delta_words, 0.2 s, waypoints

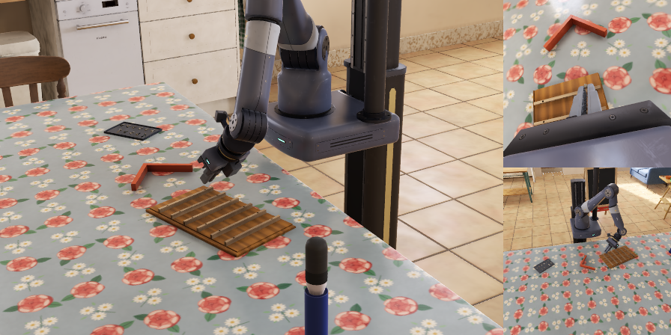R -128 717 1611, -46 75 48, 72 0 70, 6. Base. Camera 773, -1 40 92, 100 3 0

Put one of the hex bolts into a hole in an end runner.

R down 8 tipaway 0 close 6
